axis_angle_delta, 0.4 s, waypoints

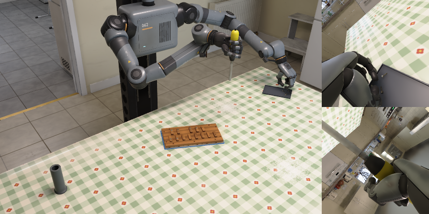R 631 91 384, 93 -36 -2, 36 93 -2, 0, tips 38 58 105, 24 37 71, 6 36 70, -12 32 64. L 539 560 33, 0 0 -100, -99 -14 0, 1, tips 17 -34 107, 25 -59 109, 6 -44 75, -13 -40 66. Base. Camera 1553 -823 950, -72 43 -55, 52 86 -2

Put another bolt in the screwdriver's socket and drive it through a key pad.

right position: 0.0 0.0 0.1; rotation: 0.42 0.80 -0.42 0.3; thumb: -0.1 0.4 -0.2; index: -0.1 0.7 -1.4; middle: 0.2 1.0 -1.3; ring: 0.1 1.1 -1.0
left position: 0.3 0.4 0.0; rotation: 0.00 0.01 -1.00 29.2; gripper: 0.1; thumb: 0.0 0.0 0.0; index: 0.0 0.0 0.0; middle: 0.0 0.0 -0.1; ring: 0.0 0.0 0.0
base: 0.0 0.0 0.0
